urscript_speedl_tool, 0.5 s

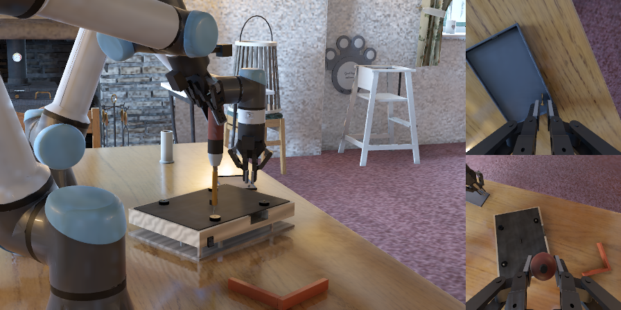R -37 229 1396, 39 88 26, 57 0 -82, 33. L 56 485 1887, -1 100 -1, 98 1 -20, 11. Camera 525, 0 22 98, 100 -2 0

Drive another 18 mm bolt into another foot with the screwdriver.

speedl(in_tool([-0.004, 0.001, 0.013, 0.00, 0.00, 0.00]), a=5) # right
rq_move(187) # right
speedl(in_tool([0.000, 0.000, 0.000, 0.00, 0.00, 0.00]), a=5) # left
rq_move(222) # left
